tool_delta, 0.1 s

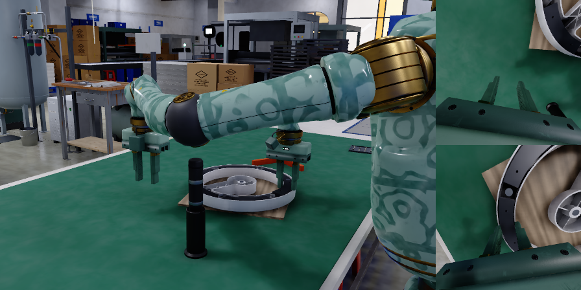R 195 364 989, 1 100 -1, -88 2 47, 28. L -174 320 909, 0 100 -1, 90 -1 -44, 38. Base. Camera 417, 0 25 97, 100 -1 0

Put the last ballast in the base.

R501500501500500500515 L500500500
